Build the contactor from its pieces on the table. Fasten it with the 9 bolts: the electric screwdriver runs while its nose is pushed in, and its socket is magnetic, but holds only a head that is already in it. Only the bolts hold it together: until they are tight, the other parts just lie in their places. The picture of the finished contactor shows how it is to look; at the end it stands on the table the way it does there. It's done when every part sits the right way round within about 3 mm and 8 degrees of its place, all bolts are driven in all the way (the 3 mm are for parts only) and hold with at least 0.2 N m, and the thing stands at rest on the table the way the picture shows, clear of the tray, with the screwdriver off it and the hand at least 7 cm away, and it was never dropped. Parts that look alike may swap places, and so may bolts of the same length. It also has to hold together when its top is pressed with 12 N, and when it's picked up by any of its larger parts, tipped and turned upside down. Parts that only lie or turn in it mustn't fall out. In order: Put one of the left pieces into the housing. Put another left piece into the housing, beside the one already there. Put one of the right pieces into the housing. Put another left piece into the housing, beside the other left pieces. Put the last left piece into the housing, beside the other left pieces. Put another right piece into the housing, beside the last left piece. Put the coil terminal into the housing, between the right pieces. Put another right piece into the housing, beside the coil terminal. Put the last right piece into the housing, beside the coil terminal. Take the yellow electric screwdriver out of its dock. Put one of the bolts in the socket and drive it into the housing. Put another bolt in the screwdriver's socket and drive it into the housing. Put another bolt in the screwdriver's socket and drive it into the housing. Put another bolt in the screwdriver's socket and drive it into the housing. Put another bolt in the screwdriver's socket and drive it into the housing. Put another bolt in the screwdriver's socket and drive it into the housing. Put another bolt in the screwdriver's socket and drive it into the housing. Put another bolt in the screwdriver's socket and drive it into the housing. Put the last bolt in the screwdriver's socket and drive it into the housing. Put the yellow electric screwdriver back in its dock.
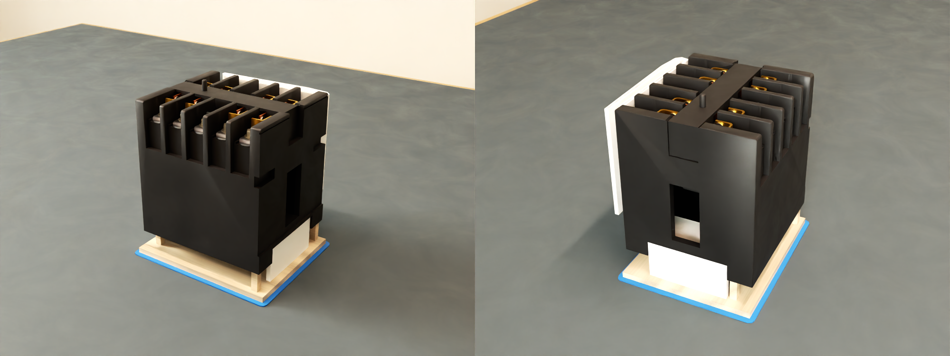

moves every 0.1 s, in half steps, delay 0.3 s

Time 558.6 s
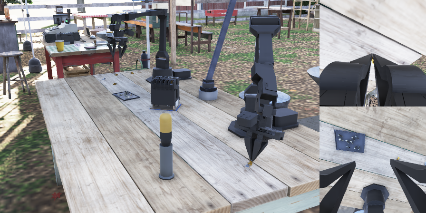C518 R436579720496600494433502574066 L571620489480596479573501432002

L367456549496562495500
L368458559496562495500
L369456563497562497500
L373456568497560497500
L379458574495558497500
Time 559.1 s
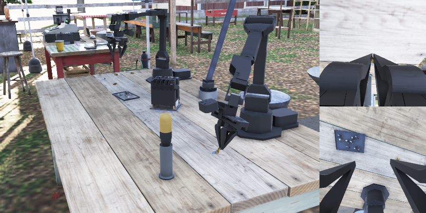C518 R436579720496600494433502574066 L546613497477597488540499409002

L386458581494558496500
L390458588494558496500
L393456595494558496500
L395452603493558498500
L402452609493556498500
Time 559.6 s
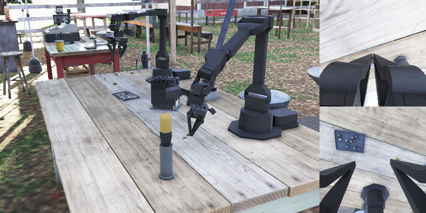C518 R436579720496600494433502574066 L524608513478598497502498400002

L407450612493556498500
L412448614493554498500
L418448614493554498500
L424450619494552500500
L430454623494552500500
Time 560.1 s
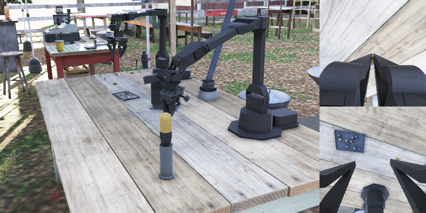C518 R436579720496600494433502574066 L506602534483599503465497407002

L438456629494550500500
L444456633494550500500
L449454637492550501500
L456454639492548501500
L463458641492548503500
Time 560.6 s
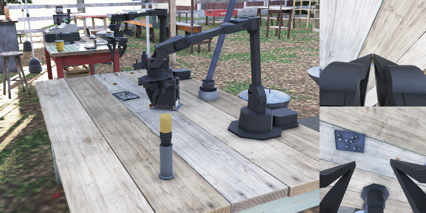C518 R436579720496600494433502574066 L493596557488599505435496424002

L470460643494548502500
L476460643494546502500
L483458643494544502500
L490456645493544504500
L497458647493544504500
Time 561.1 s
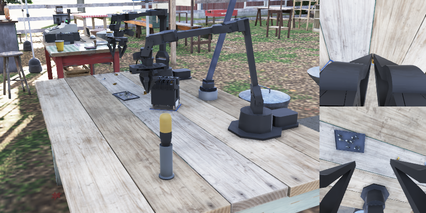C518 R436579720496600494433502574066 L487591584492600504414495449002

L507460647495544504500
L516462647495544504500
L525462643495542504500
L533464643495542504500
L542464642495540504500
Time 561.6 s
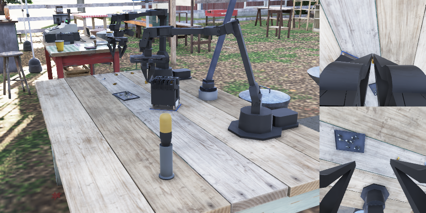C518 R436579720496600494433502574066 L486586612495600501403495476002

L547468638495540504500
L552480630494536502500
L551492614494532500500
L540500586496526499500
L526500559496518501500
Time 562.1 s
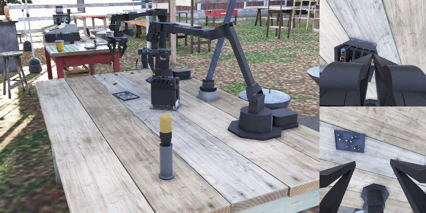C518 R436579720496600494433502574066 L494583639495600497400495503002

L510494530499510503500
hold
hold
L497480503
hold
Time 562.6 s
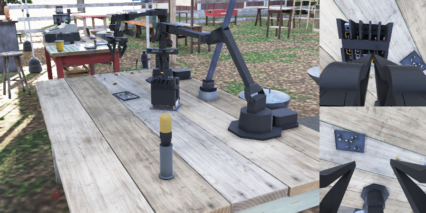C518 R436579720496600494433502574066 L501587653498600493401499517002

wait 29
L499484503503502503500
L498492501501502502500
L497496499
L499498496
L499496496501500504500
L501492496504498507500
L499490496
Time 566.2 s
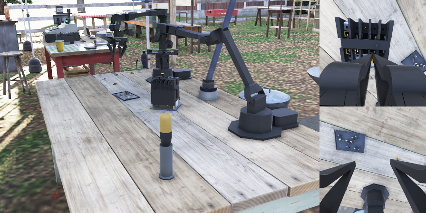C518 R436579720496600494433502574066 L501588653498600492402499518002

L501486497
L501480497
L499476498
hold
hold
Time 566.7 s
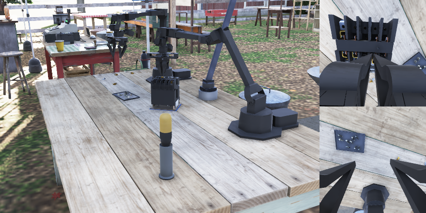C518 R436579720496600494433502574066 L501592652498600492402499517002

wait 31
L499468498504500507514
L499468498504500507507
hold
L500466500
hold
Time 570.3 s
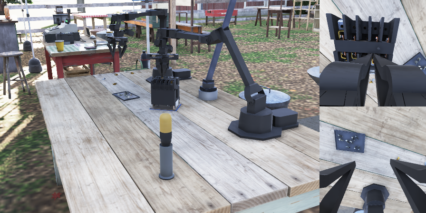C518 R436579720496600494433502574066 L501593652497600492402499517008

hold
L501464502
L499458503507500508500
L497456505
L497458505506500504500
L496456506504502505500
L496454506
L497460503503502503500
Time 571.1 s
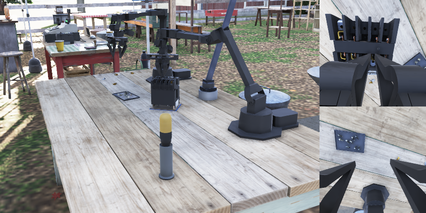C518 R436579720497600494433502574066 L501593652497600492402499517007

L497466503
hold
hold
hold
hold
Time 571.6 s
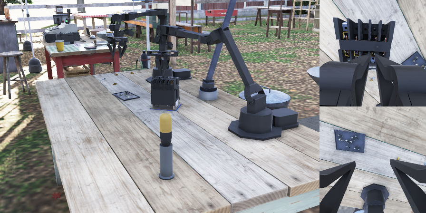C518 R436579720497600494433502574066 L501589652498600491402499518007

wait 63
R497488499 L497478503
R491498505497502503500 L497462497506500506500
R481512513499506503493 L494444489509502508503
R464534531499514503500 L487434467510504509500
R450554551498522501488 L478426440512506511507
R443570568500528500500 L467428403513506513500
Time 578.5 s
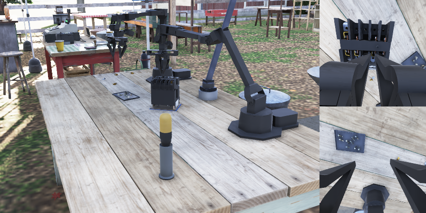C518 R436580720496600494434502575065 L501588652498600491402499518008

R442578579501532502494 L462440376511508513505
R447582586501532502500 L463450360509508514500
R452582590499532503496 L470454354508510516504
R457582597499534503500 L481460355508510516500
R462580601499534503500 L487464356506512517505
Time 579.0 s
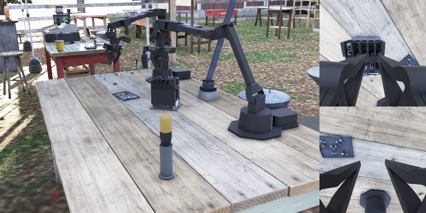C518 R426593732495600495447502585047 L495581636493600496403495524020

R474576597501532502500 L497470353506512517500
R484568592501530502500 L505474351504512518506
R491554573501524502500 L511480351502510518500
R495538554501518502500 L513484352499510522505
R496522533 L518488353496510520500
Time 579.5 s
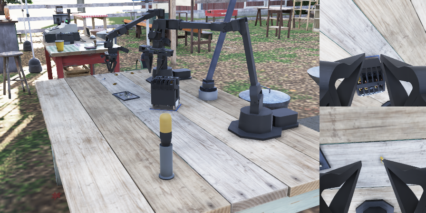C518 R419609751494600496467501594043 L493579608486599499406487533035

L522490353494512521506
L526492352492512522500
R497498503498502501500 L527496354491512522506
L528496358488510521500
L531496359486510520506
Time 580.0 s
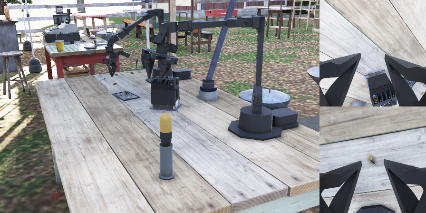C518 R419615758494600497474501597043 L496581579477597497411480541046

L528494358483510518500
L527494354481510519504
L526490352477508518500
L526486352476508517500
L529488353475506513500
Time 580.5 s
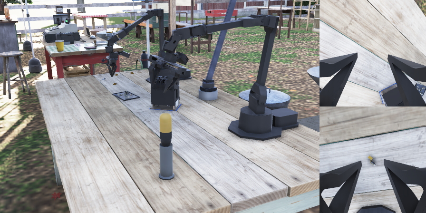C518 R419615758494600497475502597043 L501583551467594491418476551062

L529490353473506509500
L529484353472506510500
L527478356469506508500
L530478357470504506500
L533480360470502504500
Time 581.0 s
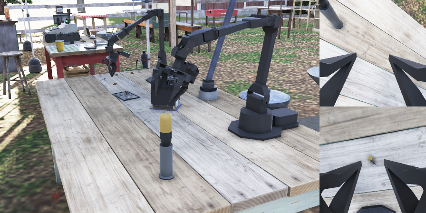C518 R419615758494600497475502597043 L507583522460589477423481560062

L536488368475502500500
L534500381478502497500
L526510409485502494500
L516512435
L506504462493502498500
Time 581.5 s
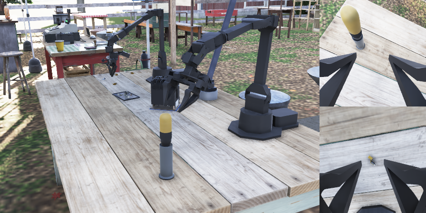C518 R419615758494600497475502597043 L515584497461585464424493565062

L499492477
hold
L494480489495500504500
hold
hold
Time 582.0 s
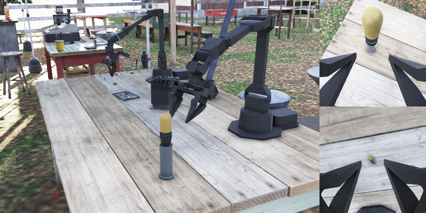C518 R419615758494600497475502597043 L518589490464586463425497566062

hold
hold
hold
hold
hold
hold
hold
hold
hold
hold
hold
hold
hold
hold
hold
hold
hold
L494480489
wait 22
R494496502498506501500
R494498500497516497500
R494506502495536491500
R494516502492562482500
R495524504491582473503
R495528504492592469500
R496526501494588468496
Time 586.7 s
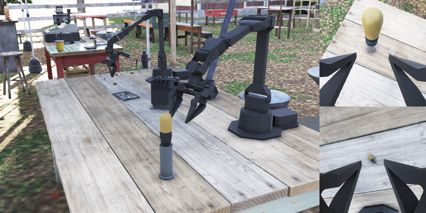C518 R420616758498600496485503599043 L518588490464586463425497566062

R496518499496570476500
R493508498497548484500
R491500499497526492500
hold
hold
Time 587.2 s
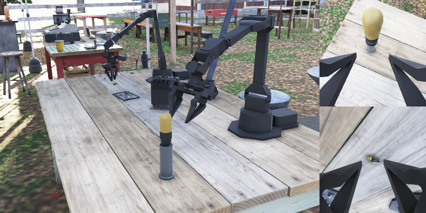C518 R422623759515598490541503591041 L518588490464586463425497566062

L495480491
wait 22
R491496499
R497502497499502503500
R499508496
R501512496
R503514495498500501500
